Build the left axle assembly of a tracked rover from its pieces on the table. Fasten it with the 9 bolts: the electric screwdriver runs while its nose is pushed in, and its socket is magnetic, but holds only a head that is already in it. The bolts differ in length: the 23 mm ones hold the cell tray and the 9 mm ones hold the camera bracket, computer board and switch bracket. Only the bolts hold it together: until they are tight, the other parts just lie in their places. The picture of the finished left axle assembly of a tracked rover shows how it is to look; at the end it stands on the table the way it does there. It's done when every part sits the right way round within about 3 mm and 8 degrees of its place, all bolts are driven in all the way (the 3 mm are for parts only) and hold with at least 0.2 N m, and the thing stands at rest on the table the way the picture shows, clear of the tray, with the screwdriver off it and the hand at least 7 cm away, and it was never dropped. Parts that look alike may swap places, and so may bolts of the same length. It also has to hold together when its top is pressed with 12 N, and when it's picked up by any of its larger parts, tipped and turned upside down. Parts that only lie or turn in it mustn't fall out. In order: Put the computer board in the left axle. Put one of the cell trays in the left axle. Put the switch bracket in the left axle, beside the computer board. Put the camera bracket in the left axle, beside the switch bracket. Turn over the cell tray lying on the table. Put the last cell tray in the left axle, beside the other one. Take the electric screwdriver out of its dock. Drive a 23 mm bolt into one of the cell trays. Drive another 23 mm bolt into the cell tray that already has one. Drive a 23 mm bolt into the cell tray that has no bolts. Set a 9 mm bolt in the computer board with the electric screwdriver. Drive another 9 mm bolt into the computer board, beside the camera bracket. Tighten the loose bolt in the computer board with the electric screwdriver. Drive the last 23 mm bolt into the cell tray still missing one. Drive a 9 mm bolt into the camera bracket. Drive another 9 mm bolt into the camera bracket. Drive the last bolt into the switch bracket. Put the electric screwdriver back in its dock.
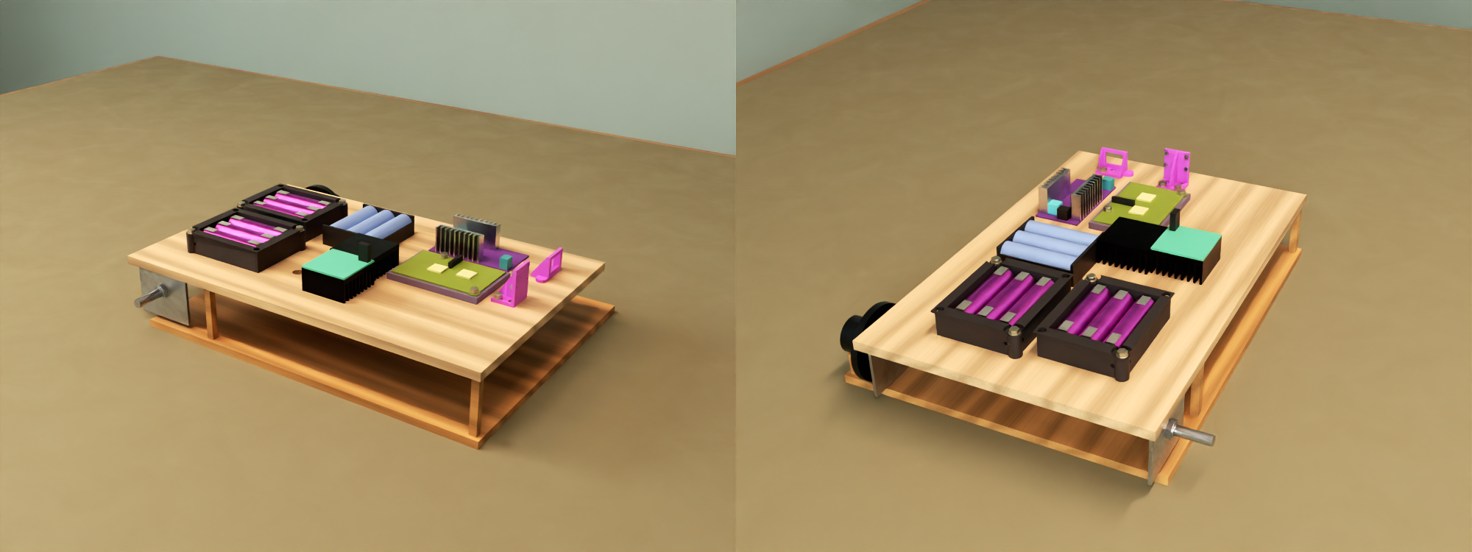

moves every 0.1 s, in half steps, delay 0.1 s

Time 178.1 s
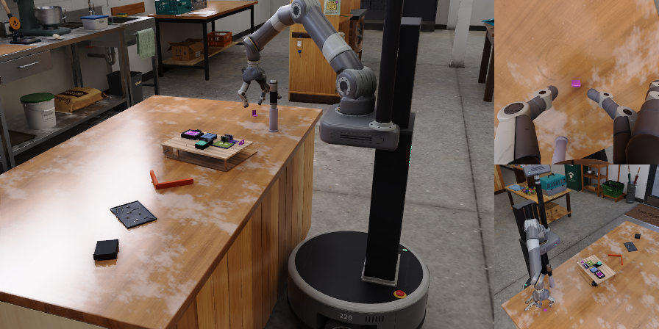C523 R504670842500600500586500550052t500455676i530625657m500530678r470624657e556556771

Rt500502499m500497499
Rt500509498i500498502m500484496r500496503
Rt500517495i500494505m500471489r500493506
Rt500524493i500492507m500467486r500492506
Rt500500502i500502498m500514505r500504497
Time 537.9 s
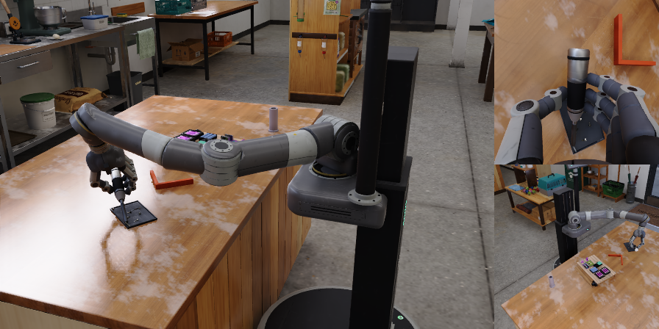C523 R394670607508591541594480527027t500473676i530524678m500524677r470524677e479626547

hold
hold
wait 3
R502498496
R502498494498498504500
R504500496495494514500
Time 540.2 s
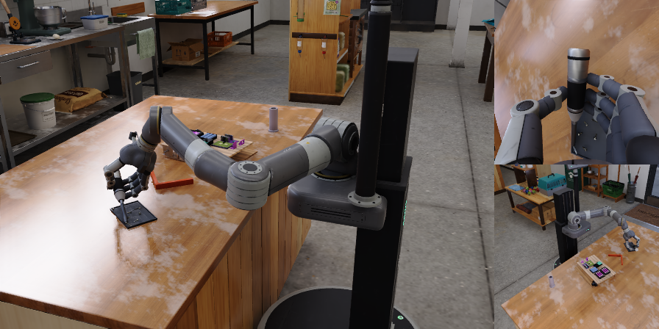C523 R395671608441580511574548548027t500473676i530524678m500524677r470524677e497633525

R504500500491488524500
R504502502491490524500
R504502502491490524500
R504502502491490524500t500525491e496522506
R502502504491490524500
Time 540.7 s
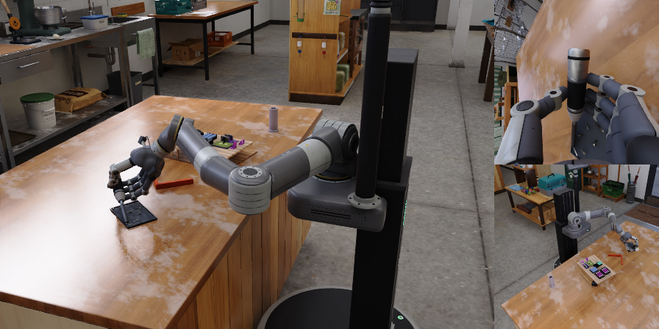C523 R395671607424564498555567550027t500473676i530524678m500524677r470524677e498635524

R502502504493492518500
hold
R500498502502502496500t500525490
R498496504507506484500
R496494502511510475500
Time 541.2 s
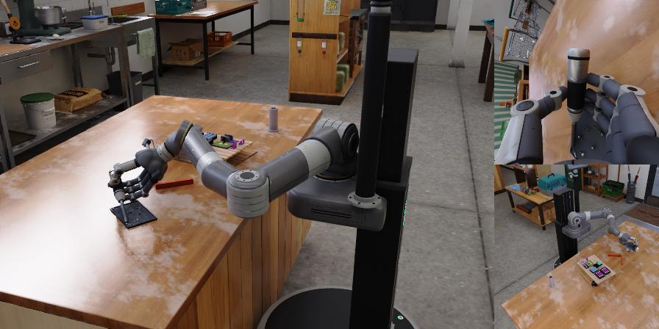C523 R395672608419559494549572549028t500473676i530524678m500524677r470524677e497638525

R496494500513514469500
R496494496512514467500
R498494496512514467500e496484502
R498494498512514467500
R496492498512514467500
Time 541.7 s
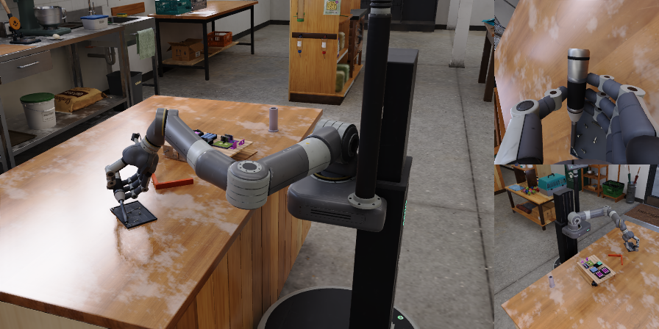C523 R395672608440579510573549548028t500473676i530524678m500524677r470524677e497632525

R496492496513514471500
R498496492511512475500
R500496492509510478500
R500496496509510478500
R498498498509510476500
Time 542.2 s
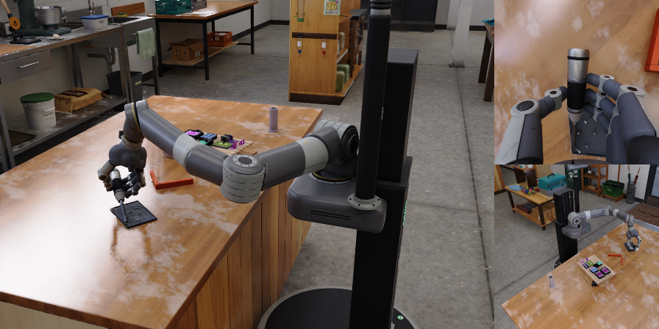C523 R395670607464590525587523543028t500473676i530524678m500524677r470524677e494629528

R496498498509510476500
R496498498509510478500
R496498498507510478500
R496498498507510478500
R496498500509510478500
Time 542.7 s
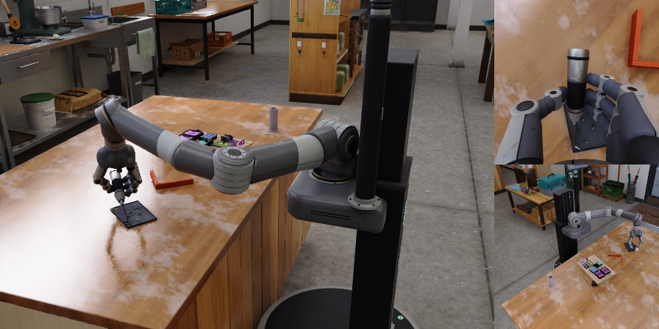C523 R394670607488593535594499535028t500473676i530524678m500524677r470524677e487627536

R496498498509510478500
R496498498509508478500
R496500500505506484500
R498500500502504494500
R500498504
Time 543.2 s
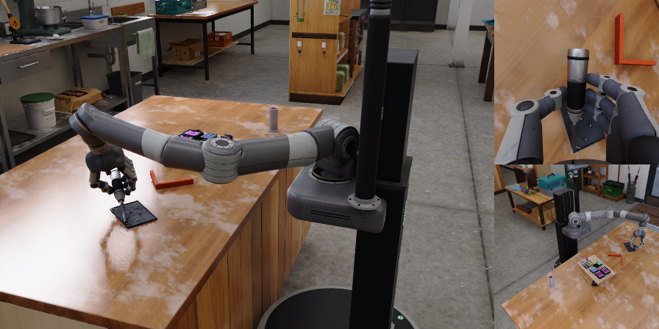C523 R393670606508591541594479527028t500473676i530524678m500524677r470524677e479625547

R498496508
R497490512
R497480514
R494472504504500502500
R490470490508500504500
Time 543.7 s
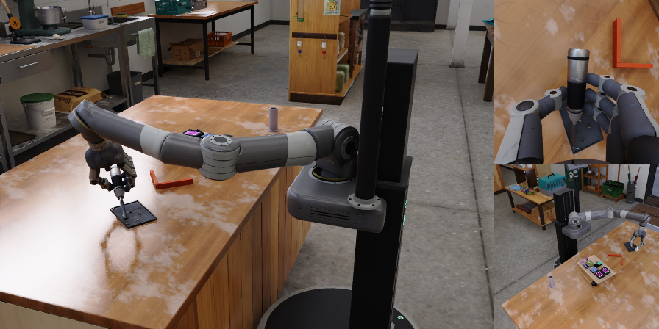C523 R393667609508591541594480526028t500473676i530524678m500524677r470524677e478624549

R485472477514500505500
R483476471516500505500
R487482475512500505500
hold
hold
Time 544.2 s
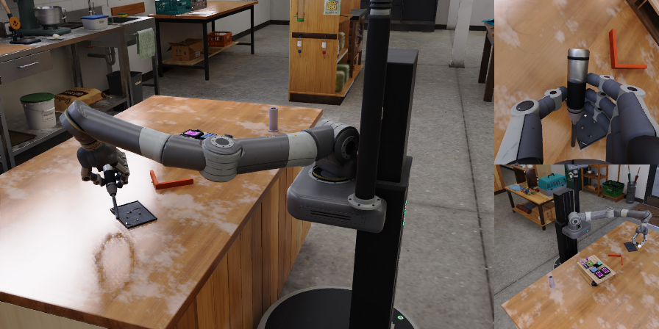C523 R389662603504586551595481524028t500473676i530524678m500524677r470524677e479624547

hold
hold
hold
hold
hold
hold
hold
hold
hold
hold
hold
hold
hold
hold
hold
hold
hold
hold
hold
hold
hold
hold
hold
hold
hold
hold
hold
hold
hold
hold
hold
hold
hold
hold
hold
hold
hold
hold
hold
hold
Rt500526490
hold
hold
hold
hold
hold
hold
hold
hold
hold
hold
hold
hold
hold
hold
hold
hold
hold
hold
hold
hold
hold
hold
hold
hold
hold
hold
hold
hold
hold
hold
hold
Rr500487496
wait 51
R502494500
R502490500
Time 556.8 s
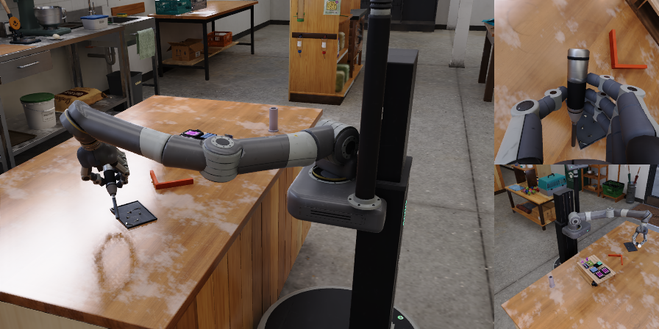C523 R389662604504586551595481524027t500473676i530524678m500524677r470524677e479624547

R500480498500498500500
R498468498
R494466494502492500500i500486496
R487476489504480502500
R481484481504470506500
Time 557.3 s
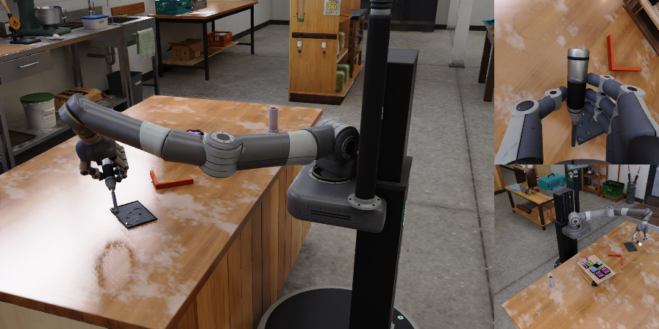C523 R388656603503586552594481527027t500473676i530524678m500524677r470524677e479621548

R477490477504468508500t500526489
R479492475506466508500
R479494471506464508500
R482494469504464508500e532512456
R485494471504466508500
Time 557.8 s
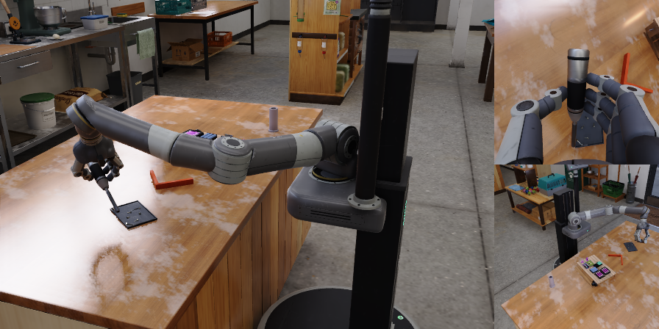C523 R382654597481583553583484554027t500473676i530524678m500524677r470524677e487621537

R487494473504466508500
R491492470502464508500
R493492470502464510500
R497494470502466510500
R498496468502466508500
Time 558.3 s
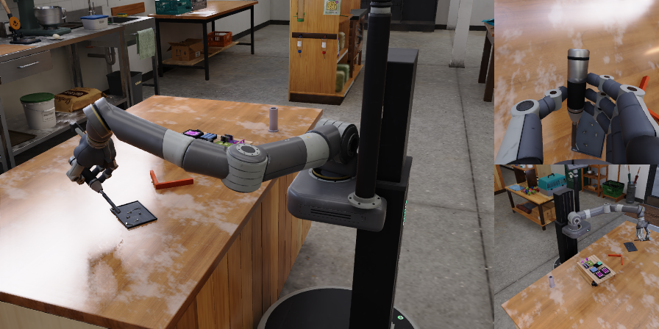C523 R377652589459579546562487578027t500473676i530524678m500524677r470524677e496622527

R501492470500464510500
R505492470501466512500
R509488470503468514500
R513490469503468514500e545482474
R515488471501468514500
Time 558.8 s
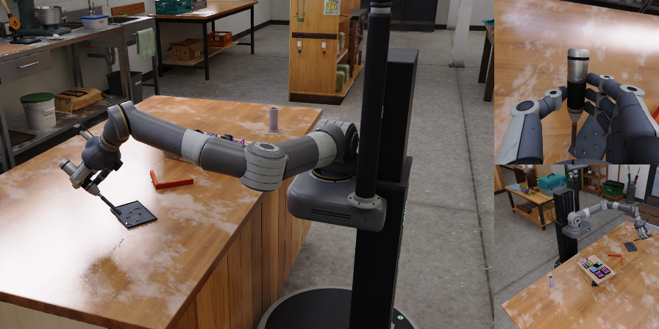C523 R377651580438573530534490593027t500473676i530524678m500524677r470524677e508617518

R517490475499468516500
R519488477499468516500
R523490479499468516500e531476488
R523490481497470518500
R525490485497470518500
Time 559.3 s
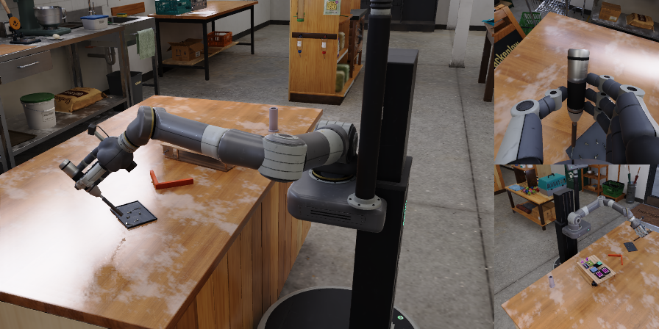C523 R381648573422562508506493600027t500473676i530524678m500524677r470524677e518610514

R525490487497470516500
R528492491495470518500
R530492493493470520500
R534492496491470520500
R534492500489472521500
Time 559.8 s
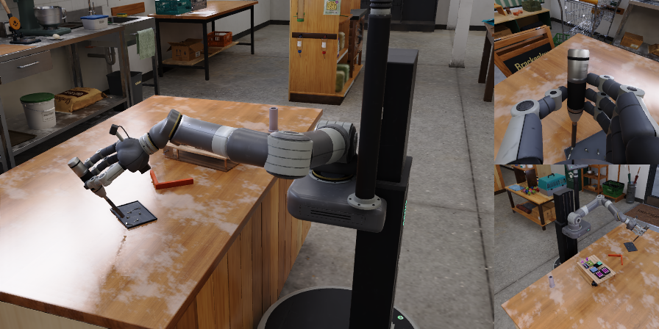C523 R388646569413547483479496598027t500473676i530524678m500524677r470524677e521608513

R536492504487474523500
R538494508487474523500
R539498512487476523500
R537500514485476525500e445532525
R537502516483476525500
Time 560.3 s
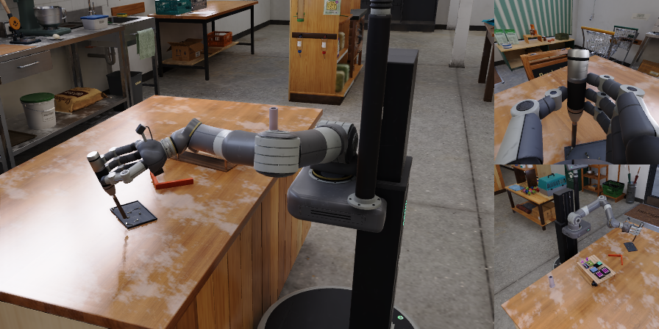C523 R398644570412525459457498590027t500474676i530524678m500524677r470524677e513609517

R535504522481478523500e434552535
R531504523483480519500e442544537
R521504517487486515500e455532532
R511502512490492508500i500485495
Rt500525490e486510511
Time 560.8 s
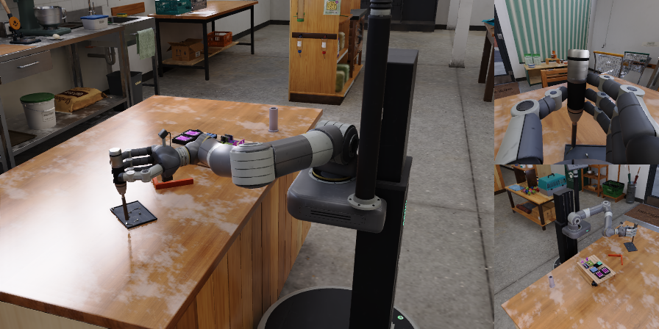C523 R407645575418501443443499582027t500474676i530524678m500524677r470524677e500619524

hold
hold
R500498500500498500500
hold
hold
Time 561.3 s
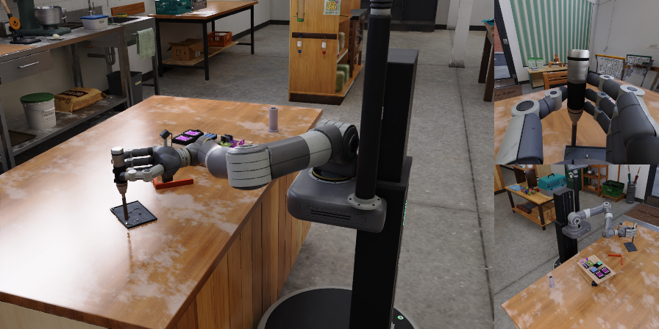C523 R408645575419499441441500581027t500474676i530524678m500524677r470524677e498621525

hold
hold
hold
hold
hold
hold
hold
hold
hold
hold
hold
hold
Rr500486495
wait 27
R500500500
R502506502
R502512504498500500500
R502512504
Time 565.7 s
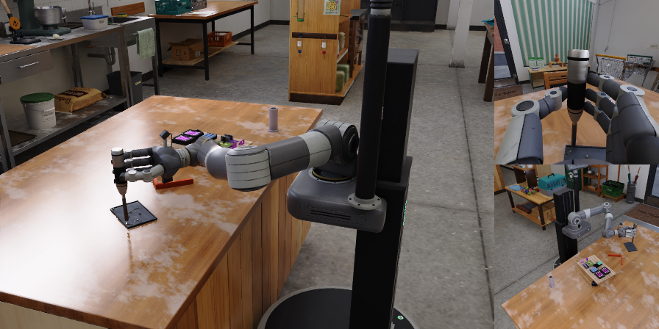C523 R408646575419499441441500581027t500474676i530524678m500524677r470524677e498622526

R502508504
R502504508500498500500
R503504512
R503502516500496500500
R503500516500494500500
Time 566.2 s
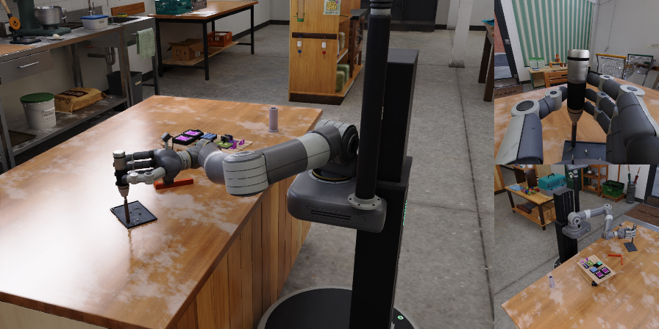C523 R408648577420498440440501580027t500474676i530524678m500524677r470524677e496626527

R501496512
R500490504
R500482498500498502500
R500478496502500500500
R494482492506502496500
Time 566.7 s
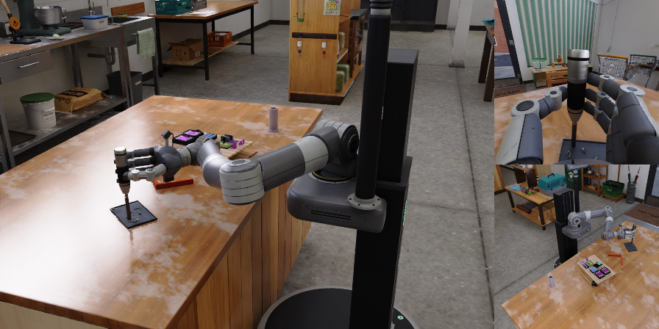C523 R408646579422498438438501578027t500474676i530524678m500524677r470524677e494632529

R489482484508506492500
R479484477515510485500e537438472
R472480469521514481500e552452461
R466482466523516479500
R466486468521518477500
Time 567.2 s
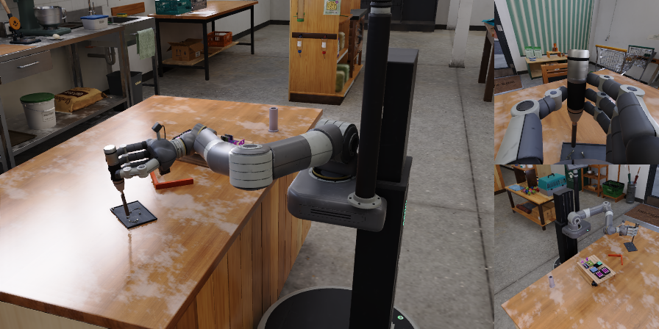C523 R404642574418513444443498582027t500474676i530524678m500524677r470524677e501619523

R467492472521522477500e566462467
R465498474523524477500
R465502480521526479500
R463504482519526481500
R465510486519528481500
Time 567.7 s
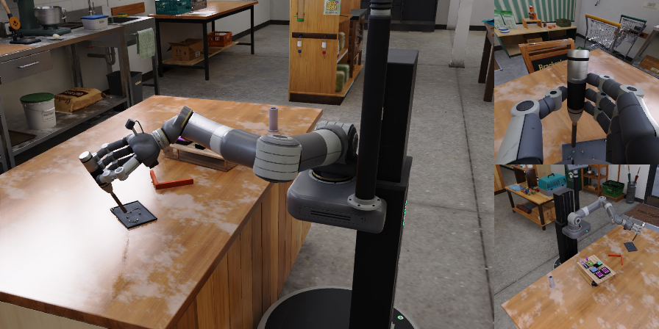C523 R394642567416541465458492590027t500474676i530524678m500524677r470524677e516611515

R467512490519530481500
R470512493517530483500m500486495
R470512495517532483500e506532492
R470514499515532483500
R470514501515532483500
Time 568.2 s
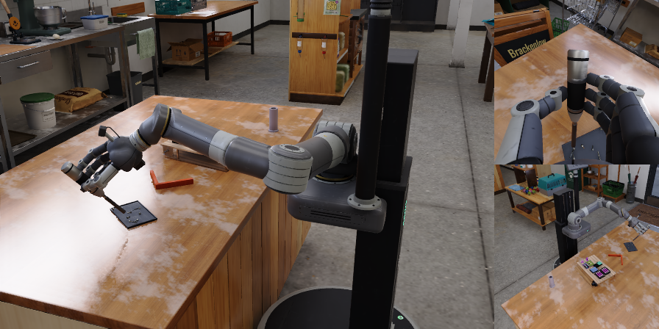C523 R385646565420559495481482597027t500474676i530524678m500524677r470524677e520617511

R472512507513532485500
R475514511513532485500
R477516513513534487500
R479516517512534489500e457548522
R481518517512534489500
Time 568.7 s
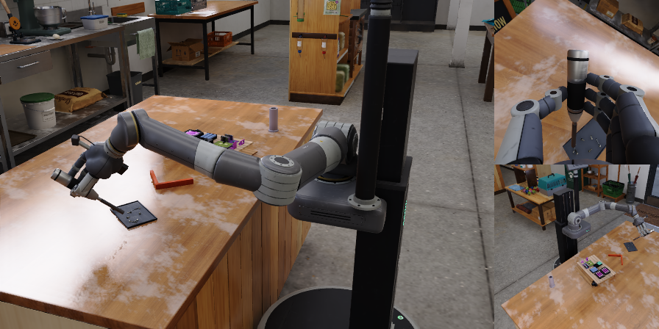C523 R377650568433569527508471595027t500474676i530524678m500524677r470524677e513625514

R481520519511534487500
R481520521509534488500
R485526525507532488500
R487528525507532488500
R489528525507532488500
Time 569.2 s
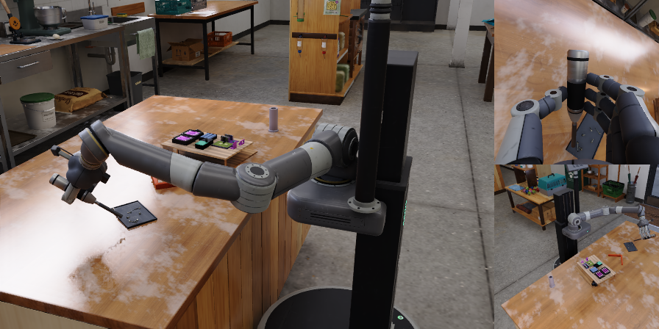C523 R373657574454572552533460585027t500474676i530524678m500524677r470524677e499633524

R493522520504526490500
R497514514502516494500
R498504506502508498500
R500500502500502498500
hold
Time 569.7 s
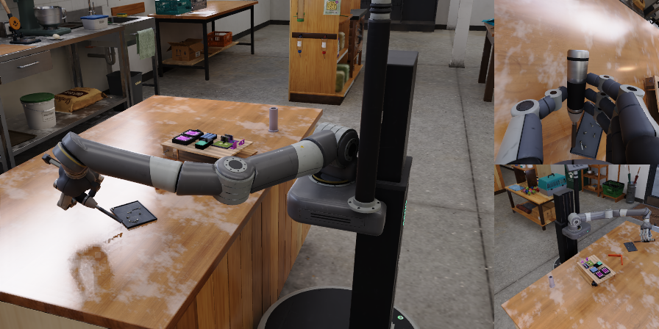C523 R371663578472572563547453575027t500474676i530524678m500524677r470524677e487634536

hold
hold
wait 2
Ri500485494
hold
hold
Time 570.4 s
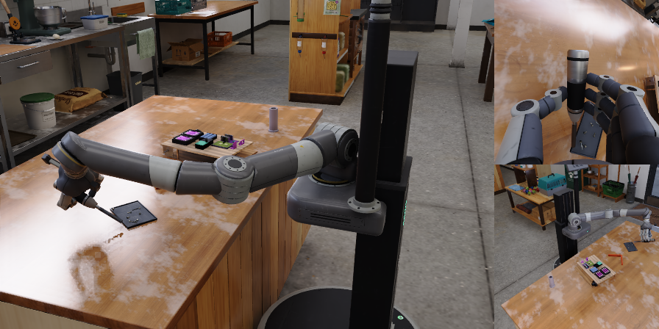C523 R372663578472573563546453575027t500474676i530524678m500524677r470524677e487634536

hold
hold
hold
hold
hold
Ri500486495
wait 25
Rm500487496
hold
hold
hold
hold
hold
hold
R500496500
R500492500
R502484500
R502470500500498502500
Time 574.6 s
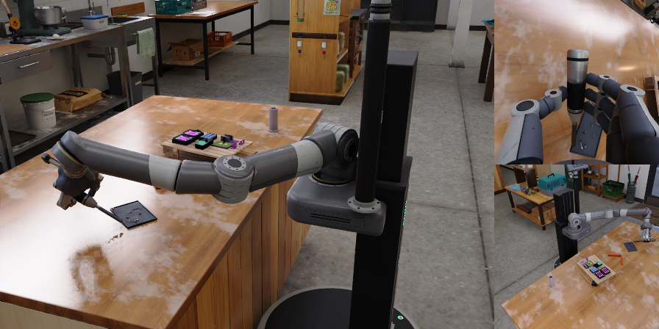C523 R371662578472573563546453575027t500474676i530523677m500524677r470524677e487633536

R502464494498492502500
R505470486496482506500
R509478478496476510500
R513486473494470510500
R515490475492468510500
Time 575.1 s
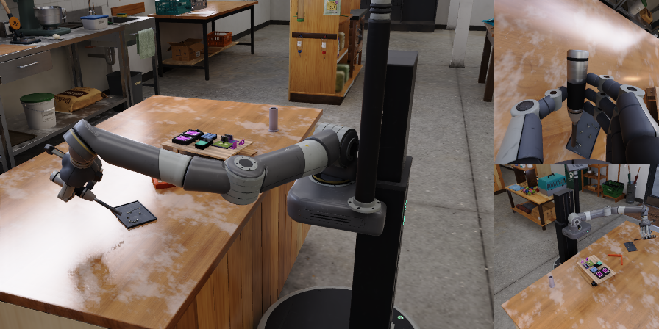C523 R372655575459572556537457582027t500474676i530523677m500524677r470524677e493631529

R517488477493466512500e562496451
R517490475493466512500
R519490477492468510500
R519486481490468510500
R521490483490468508500e543458478
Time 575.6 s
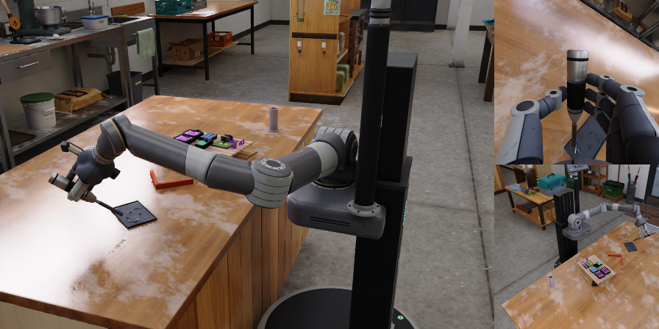C523 R376653568437570533512467594027t500474676i530523677m500524677r470524677e510627516

R523492487490468508500
R525492489488468511500
R528490491489468513500
R528486493489470513500e524452499
R530488495487470513500
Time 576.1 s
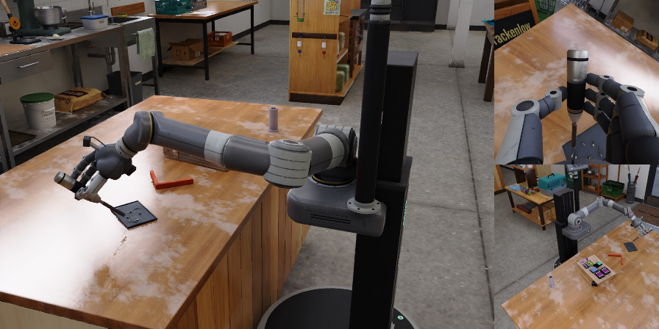C523 R382650564424565505486476596027t500474676i530523677m500524677r470524677e520613513

R532488498487470513500
R532488502487470513500
R532486504485470513500
R530488507483470513500
R530488509483470515500
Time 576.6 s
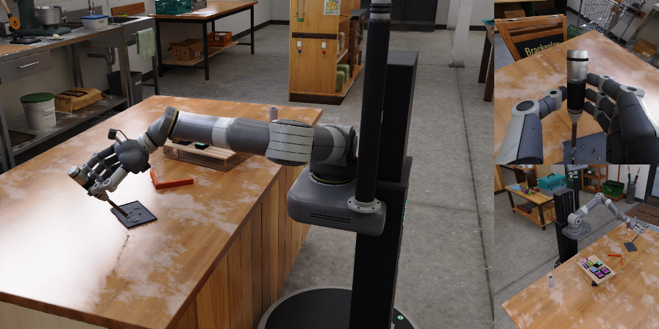C523 R390647563419553475462485591027t500474676i530523677m500524677r470524677e522601516

R531488513481472515500e460464540
R531488519479472515500
R531490523479474515500
R531492527477476515500
R532494531477476517500
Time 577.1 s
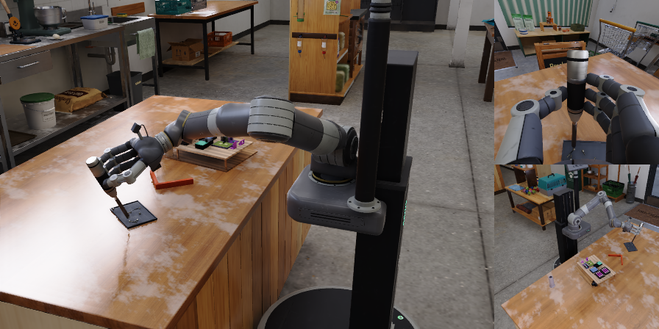C523 R399645567422534448442493581027t500474676i530523677m500524677r470524677e512591527

R530498537475478517500
R530500539473478517500
R528502539473480517500e431486601
R522502539475484515500
R515502529483488511500
